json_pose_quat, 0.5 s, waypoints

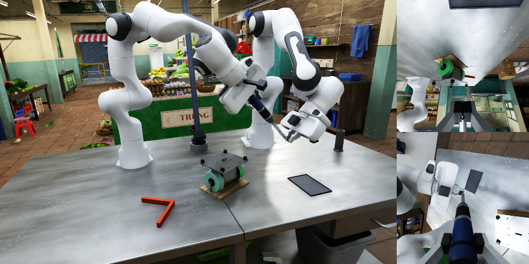R 490 95 359, 1 65 -76, 31 -72 -62, 31. L 489 249 195, 0 -69 -72, 100 0 0, 3. Camera 1300 -319 541, -92 23 -31, 25 97 -5
{"right": {"position": [0.490, 0.095, 0.359], "rotation": [0.342, -0.927, -0.145, -0.058], "gripper": 0.031}, "left": {"position": [0.489, 0.249, 0.195], "rotation": [0.265, 0.657, 0.655, -0.262], "gripper": 0.003}}

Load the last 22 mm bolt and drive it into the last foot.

{"right": {"position": [0.490, 0.094, 0.360], "rotation": [0.343, -0.926, -0.145, -0.059], "gripper": 0.000}, "left": {"position": [0.489, 0.246, 0.197], "gripper": 0.000}}
